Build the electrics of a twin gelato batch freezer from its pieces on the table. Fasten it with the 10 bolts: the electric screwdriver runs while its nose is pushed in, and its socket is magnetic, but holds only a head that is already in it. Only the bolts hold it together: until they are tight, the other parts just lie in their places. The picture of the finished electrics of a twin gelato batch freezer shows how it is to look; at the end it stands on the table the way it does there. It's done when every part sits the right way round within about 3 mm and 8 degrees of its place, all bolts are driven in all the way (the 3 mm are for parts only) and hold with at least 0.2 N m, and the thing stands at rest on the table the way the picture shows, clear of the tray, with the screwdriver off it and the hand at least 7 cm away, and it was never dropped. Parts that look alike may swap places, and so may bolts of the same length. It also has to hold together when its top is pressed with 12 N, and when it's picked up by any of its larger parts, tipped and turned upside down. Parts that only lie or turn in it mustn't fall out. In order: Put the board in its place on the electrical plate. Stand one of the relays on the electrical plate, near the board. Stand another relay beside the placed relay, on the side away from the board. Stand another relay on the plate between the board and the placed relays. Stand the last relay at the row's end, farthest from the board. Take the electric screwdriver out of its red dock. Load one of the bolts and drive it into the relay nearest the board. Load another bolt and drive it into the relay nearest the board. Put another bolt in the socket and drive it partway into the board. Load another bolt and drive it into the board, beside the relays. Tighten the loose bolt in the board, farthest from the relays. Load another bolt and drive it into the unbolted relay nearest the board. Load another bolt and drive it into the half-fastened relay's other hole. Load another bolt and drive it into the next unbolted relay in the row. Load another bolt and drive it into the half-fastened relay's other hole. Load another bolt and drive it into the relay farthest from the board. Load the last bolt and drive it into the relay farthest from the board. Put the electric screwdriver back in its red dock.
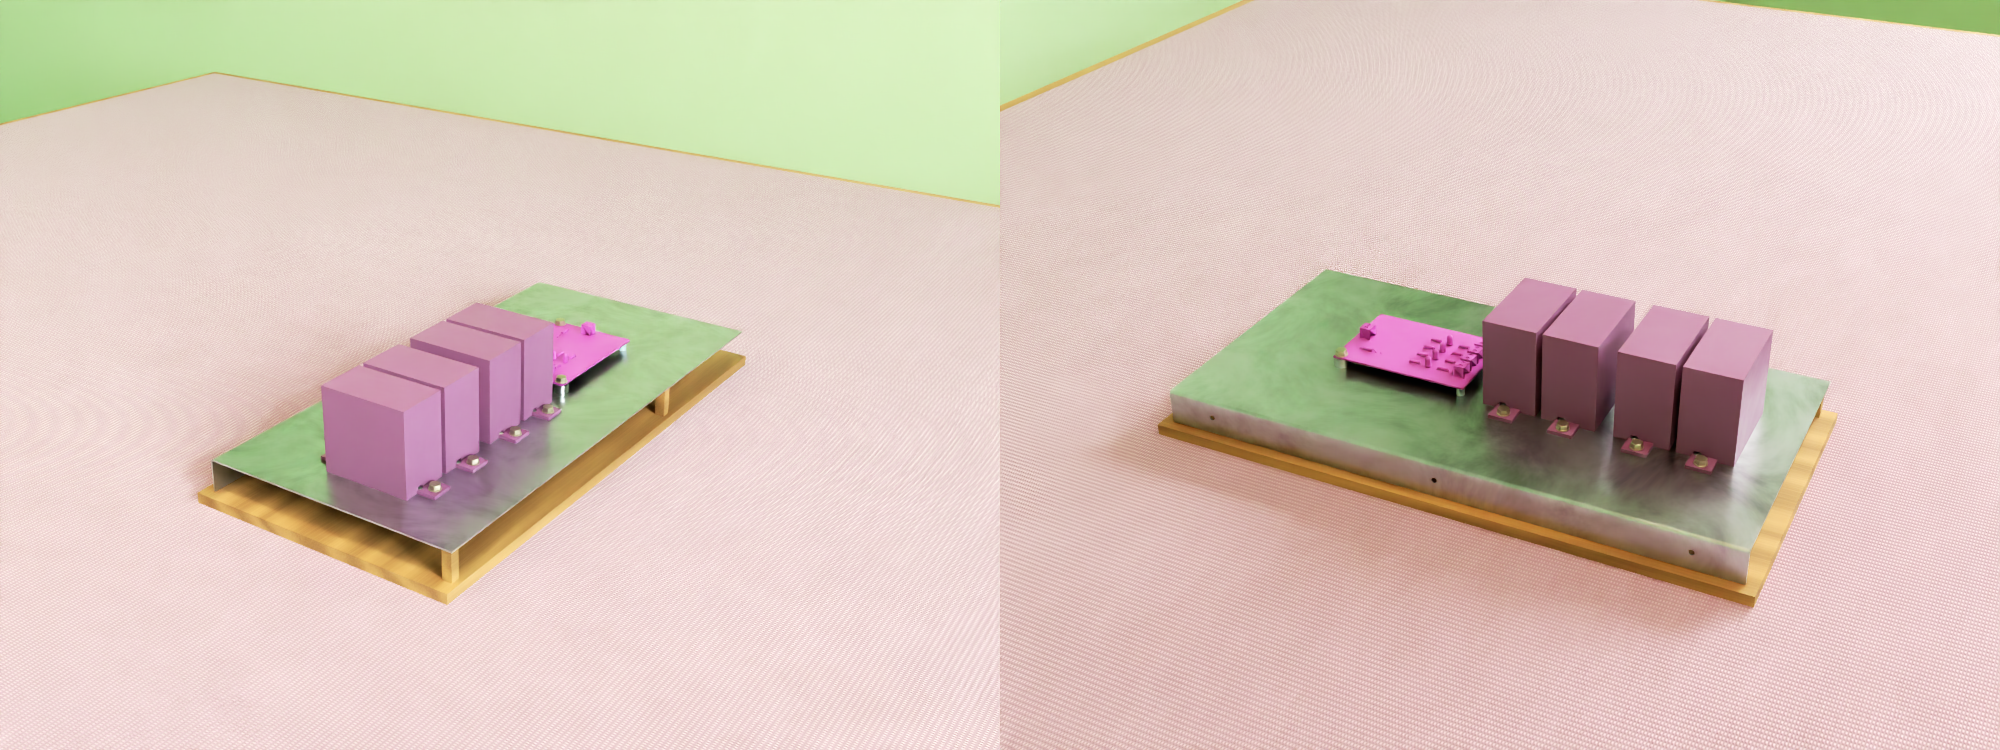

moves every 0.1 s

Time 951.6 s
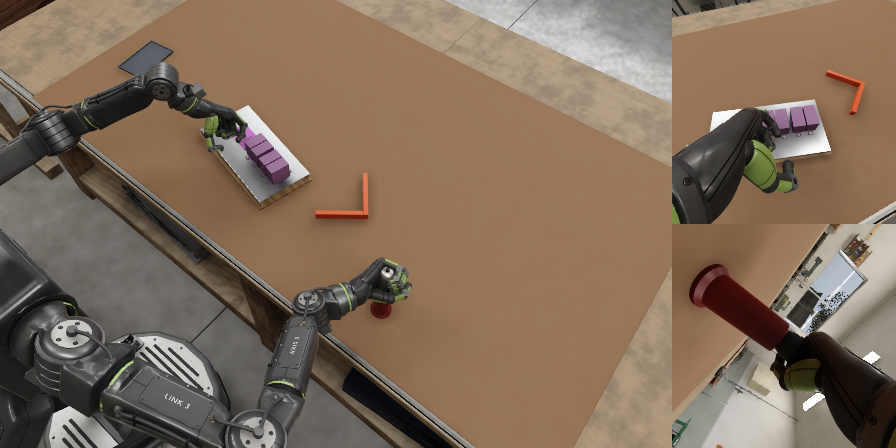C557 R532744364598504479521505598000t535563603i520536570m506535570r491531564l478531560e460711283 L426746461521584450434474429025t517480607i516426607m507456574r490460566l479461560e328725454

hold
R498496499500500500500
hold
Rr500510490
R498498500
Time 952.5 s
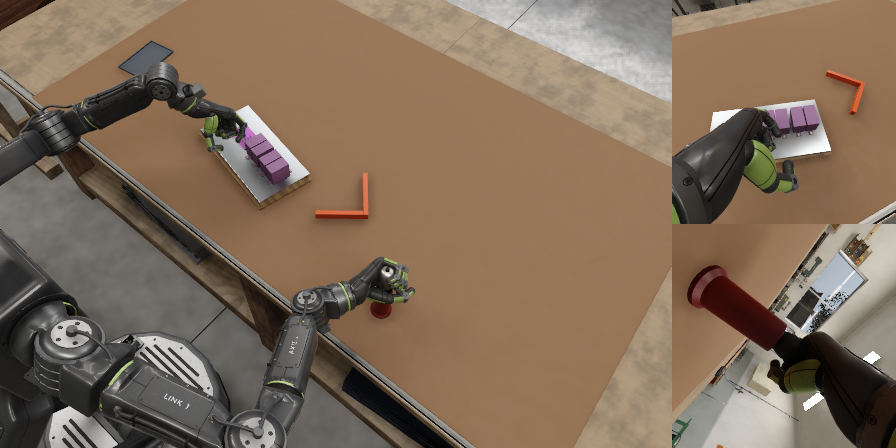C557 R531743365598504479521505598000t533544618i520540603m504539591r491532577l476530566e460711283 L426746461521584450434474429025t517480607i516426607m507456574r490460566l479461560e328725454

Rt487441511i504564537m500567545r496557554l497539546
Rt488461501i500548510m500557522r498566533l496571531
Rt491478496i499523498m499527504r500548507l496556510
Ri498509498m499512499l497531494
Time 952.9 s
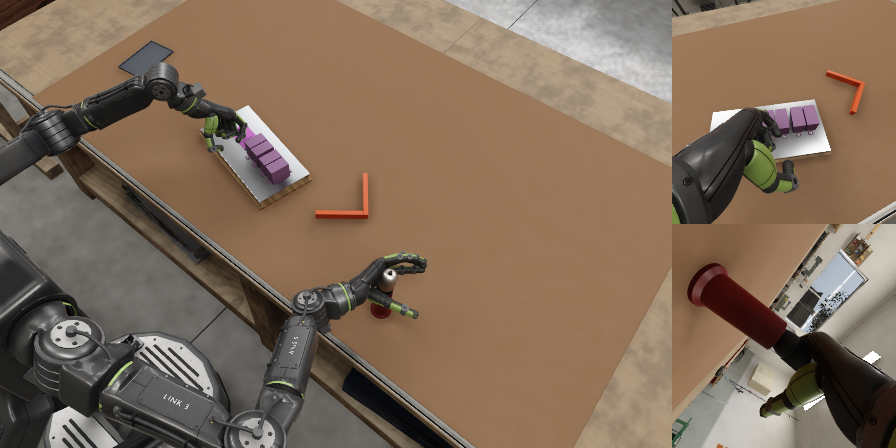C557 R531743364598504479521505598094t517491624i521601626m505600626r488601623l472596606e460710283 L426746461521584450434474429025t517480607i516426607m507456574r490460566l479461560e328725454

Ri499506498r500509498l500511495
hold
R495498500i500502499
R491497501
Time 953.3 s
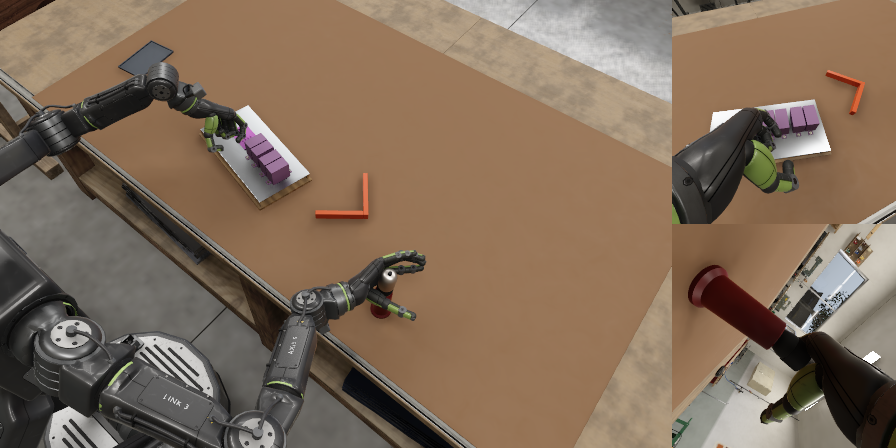C557 R530743364598504479521505598096t515488623i521603625m504606625r488607621l472604602e460710283 L426746461521584450434474429025t517480607i516426607m507456574r490460566l479461560e328725454

R484496503l500501500
R476495505
R469494507
R466493509499500499500
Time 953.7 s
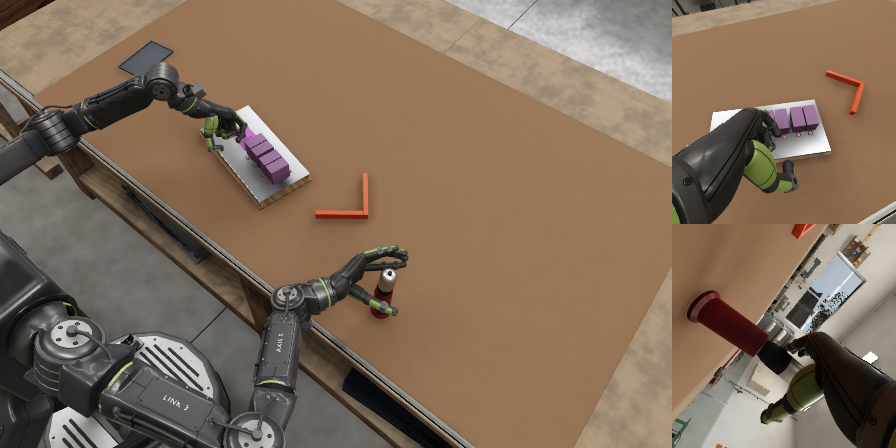C557 R520741367598504479521505598096t515488623i521602626m504606625r488607621l472605602e460710282 L426746461521584450434474429025t517480607i516426607m507456574r490460566l479461560e328725454

R465491509
R467487507500500500500
R471479506
R474469506
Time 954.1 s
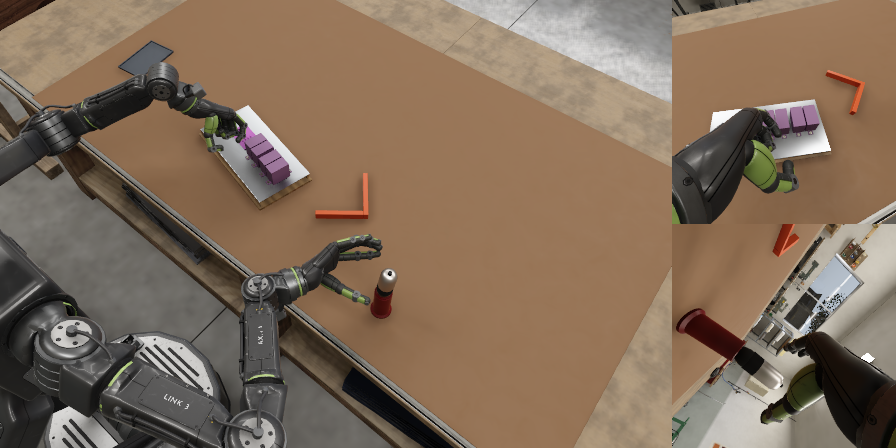C557 R507735370598504479521505598096t515488623i521602626m504606625r488607621l472605602e460711283 L426746461521584450434474429025t517480607i516426607m507456574r490460566l479461560e328725454

R479463505
R483462504
R487469503
R491479502
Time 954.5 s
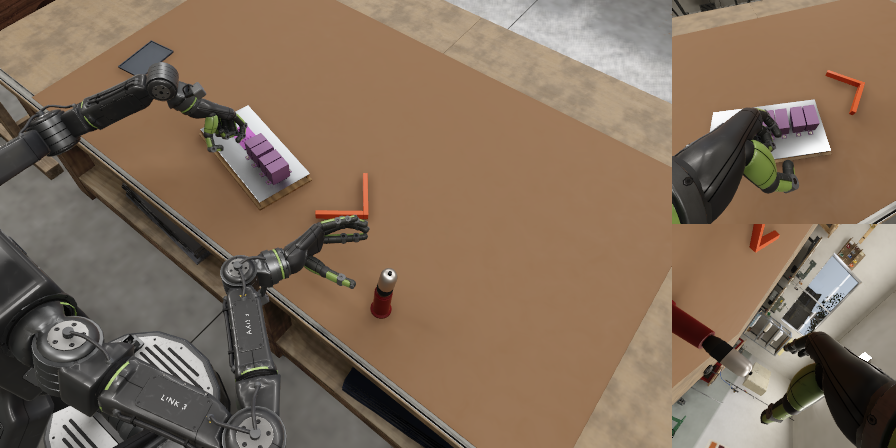C557 R501722371598504479521505598096t515488623i521602626m504606625r488607621l472605602e461708284 L426746461521584450434474429025t517480607i516426607m507456574r490460566l479461560e328725454

R495488500
R497495500
hold
hold
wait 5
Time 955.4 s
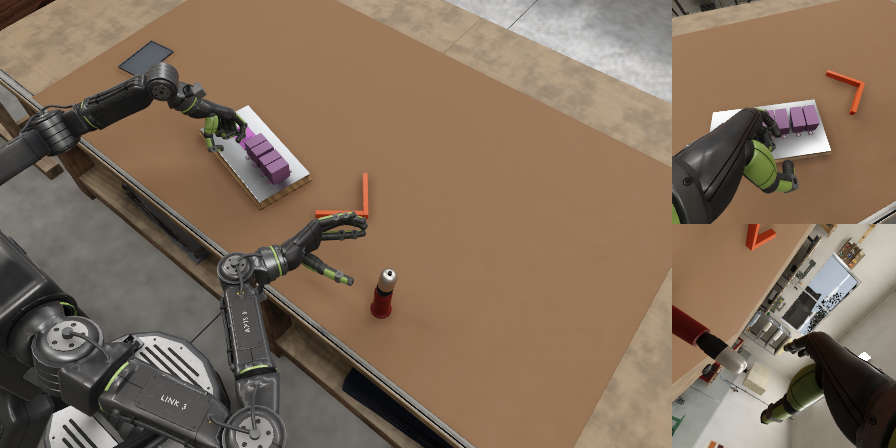C557 R500719371598504479521505598096t515488623i521602626m504606625r488607621l472605602e461708285 L426746461521584450434474429025t517480607i516426607m507456574r490460566l479461560e328725454

L494497501501501500500
L487494502502501500500
L477490503504502500500
L467488505506504500500
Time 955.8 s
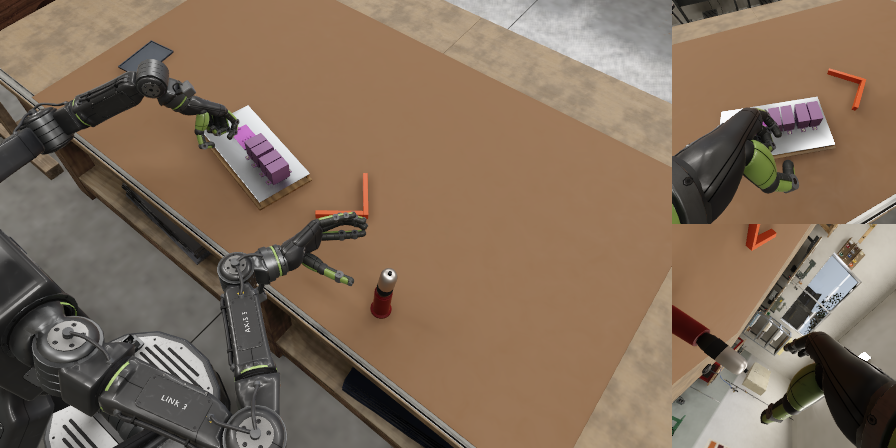C557 R500719371598504479521505598096t515488623i521602625m504606625r488607621l472605602e461708285 L421744462520586453433477429025t517480607i516426607m507456574r490460566l479461560e324725456

L460484506507505500500
L456481507508506500500
L453480507508506501500
L451480507508506501500
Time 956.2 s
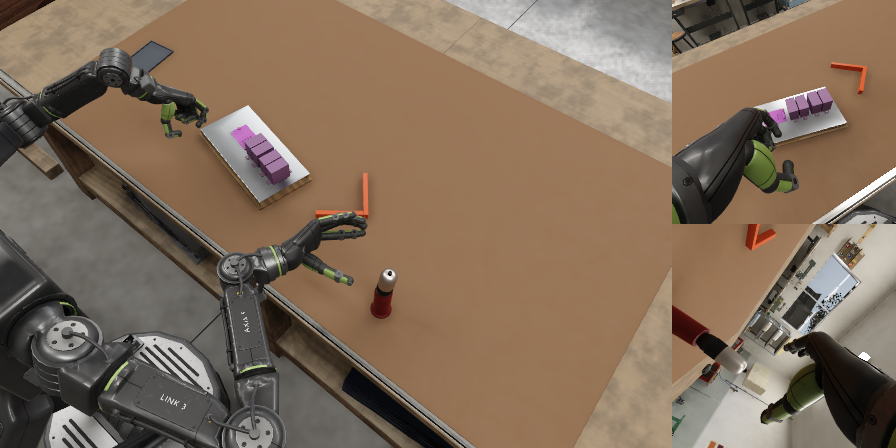C557 R500719371598503479521505598096t515488623i521602625m504606625r488607621l472605602e461708285 L400736465516592463427486433025t517480607i516426607m507456574r490460566l479461560e308723459

L451480508508506501500
L452481509508506501500
L452481509508507502500
L452480509508507502500
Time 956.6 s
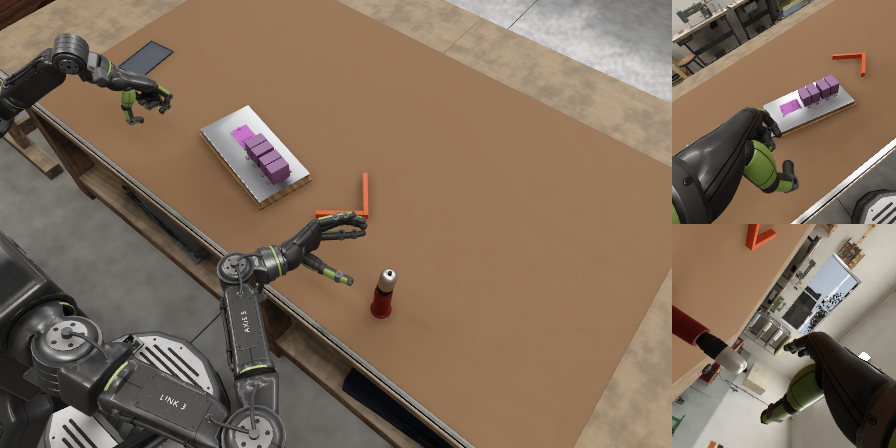C557 R500719371598503479521505598096t515488623i521602625m504606625r488607621l472605602e461708285 L379728469511596474421493439025t517480607i516426607m507456574r490460566l479461560e291719460

L452480508508506502500
L453481507508506502500e460484493
Re501497500 L453480507508507502500
L452480507507507502500
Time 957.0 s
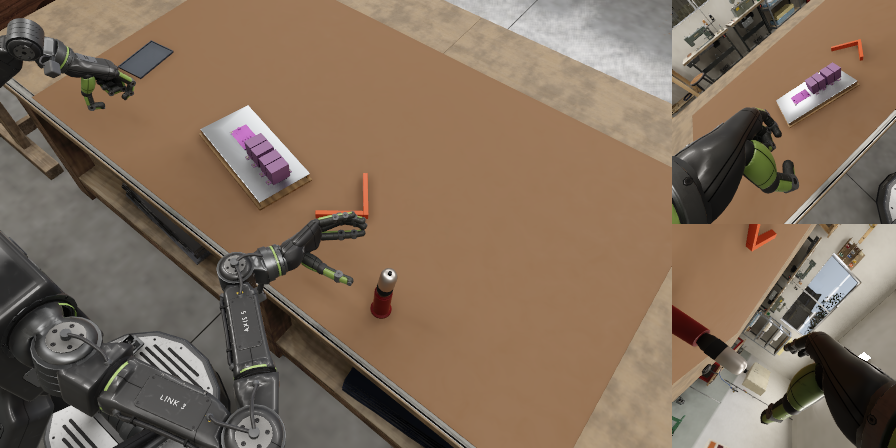C557 R500719371598503479521505598096t515488623i521602625m504606625r488607621l472605602e461708285 L359720473507599486416498446025t517480607i516426607m507456574r490460566l479461560e274713456

L452479507507506503500
L453480507507506503500
L456481507507506503500
L460483506506505502500
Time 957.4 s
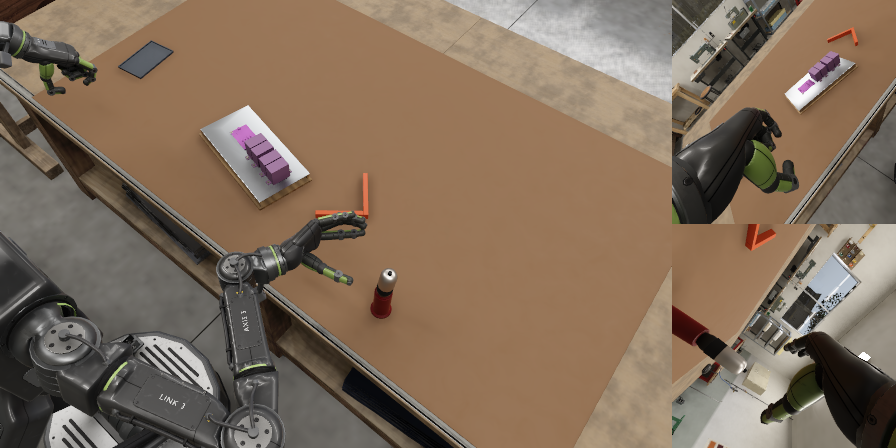C557 R500719371598503479521505598096t515488623i521602625m504606625r488607621l472605602e461707285 L339712477502600496412500453025t517480607i516426607m507456574r490460566l479461560e259706449

L469487504505504502500
L480492503503503502500
L490496501502502501500e492493494
hold
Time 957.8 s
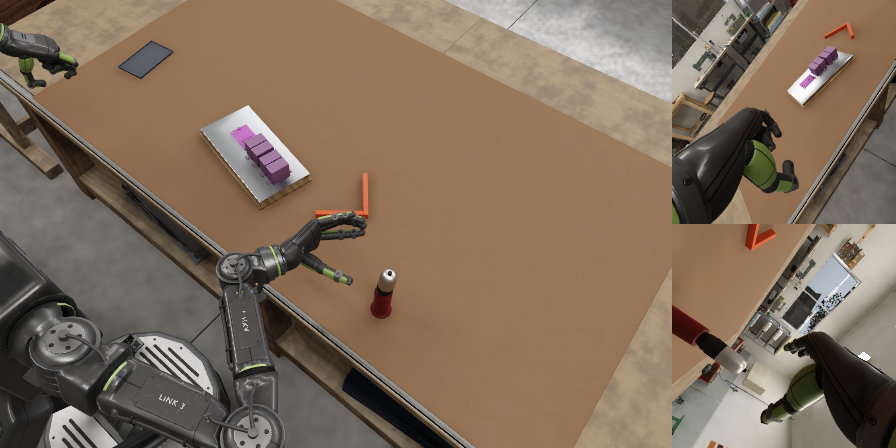C557 R499719371598503479521505598096t515488623i521602625m504606625r488607621l472605602e461707285 L331709478500600501410500457025t517480607i516426607m507456574r490460566l479461560e252702444

L500499500500500500500
hold
hold
hold
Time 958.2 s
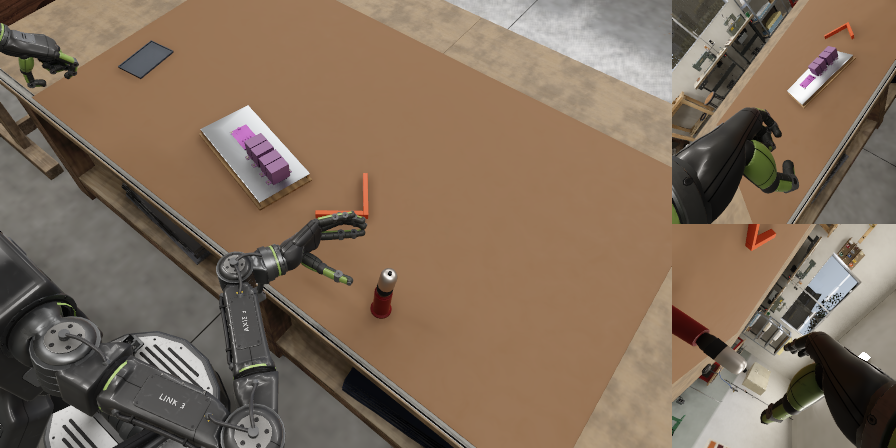C557 R500719371598503479521505598096t515488623i521602625m504606625r488607621l472605602e461707285 L331709478500600500410500457025t517480607i516426607m507456574r490460566l479461560e252702444

hold
hold
L500499499
hold
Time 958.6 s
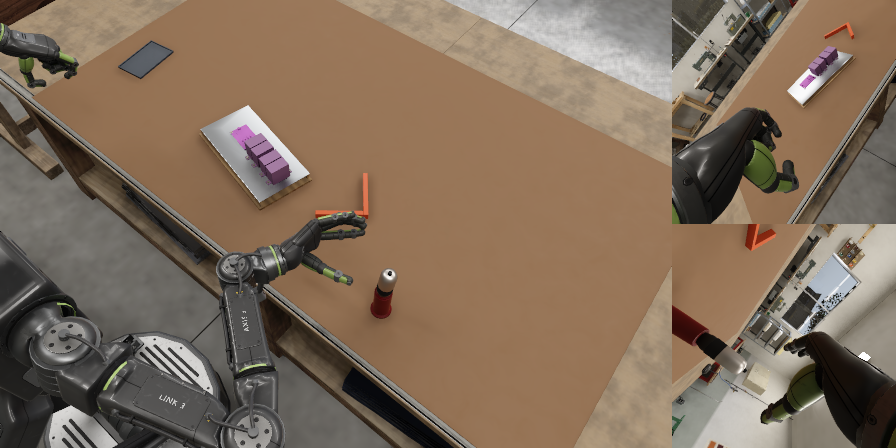C557 R499719371598503479521505598096t515488623i521602625m504606625r488607621l472605602e461707285 L331709478500600500410500457025t517480607i516426607m507456574r490460566l479461560e252702444

hold
hold
hold
hold
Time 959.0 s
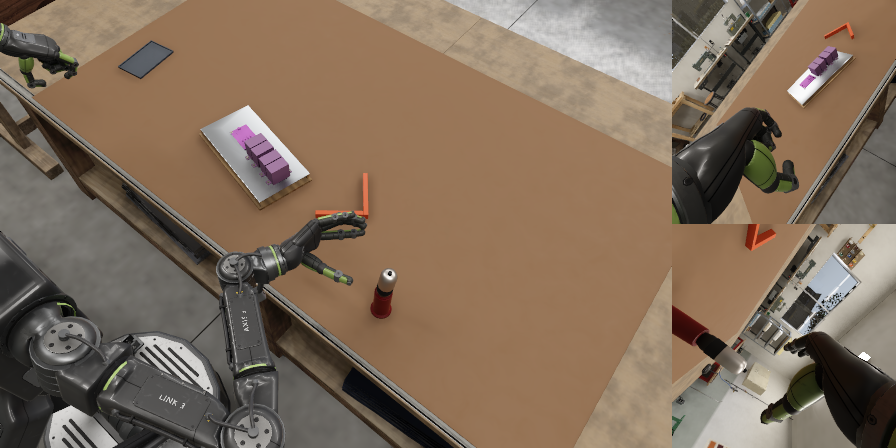C557 R499719371598503479521505598096t515488623i521602625m504606625r488607621l472605602e461707285 L331709478500600500410500457025t517480607i516426607m507456574r490460566l479461560e252702444

done
